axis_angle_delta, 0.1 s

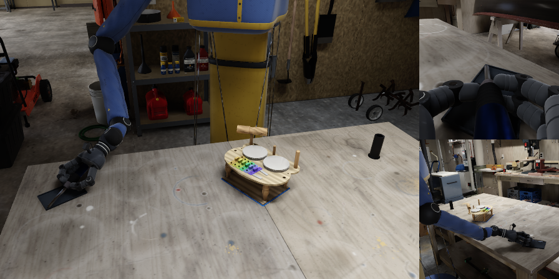R 837 -426 32, 92 -23 -32, -24 -97 1, 12, tips 0 -20 157, 15 15 159, -15 15 159. Base. Camera 1640 344 793, -83 -24 -50, -28 96 0

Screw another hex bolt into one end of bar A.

position: 0.3 0.1 -0.1; rotation: 0.14 0.99 0.00 0.3; gripper: 0.1; thumb: 0.0 1.5 -0.7; index: 0.0 -1.3 -0.6; middle: 0.0 -1.5 -0.9
base: 0.0 0.0 0.0
